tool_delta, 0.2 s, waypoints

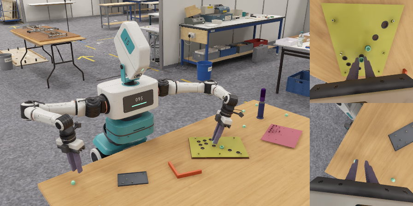R -386 840 1224, 8 99 7, 87 -4 -49, 26. L 328 878 1542, -31 95 -3, 13 1 -99, 18. Base. Camera 925, -1 38 92, 100 2 0

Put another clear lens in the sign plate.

R480479512504490497499 L499501500500500500482
